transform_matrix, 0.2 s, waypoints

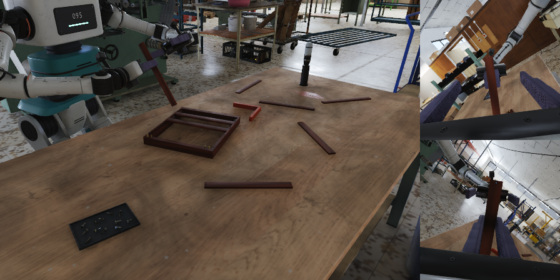R 488 -12 253, -1 100 0, 86 1 50, 23. L 468 84 288, 0 -100 0, -87 0 -50, 128. Base. Camera 1181 -967 559, -38 80 -47, 90 43 0
right matrix: -0.504 0.864 -0.006 0.488 0.001 0.008 1.000 -0.012 0.864 0.504 -0.004 0.253; gripper: 0.023
left matrix: -0.498 -0.867 0.002 0.468 0.003 -0.003 -1.000 0.084 0.867 -0.498 0.004 0.288; gripper: 0.128
base: 0.000 0.000 0.000

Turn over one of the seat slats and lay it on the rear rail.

right matrix: -0.504 0.864 -0.006 0.488 0.001 0.007 1.000 -0.012 0.864 0.504 -0.004 0.253; gripper: 0.000
left matrix: -0.498 -0.867 0.002 0.469 0.003 -0.003 -1.000 0.079 0.867 -0.498 0.004 0.288; gripper: 0.088
base: 0.001 0.000 0.000
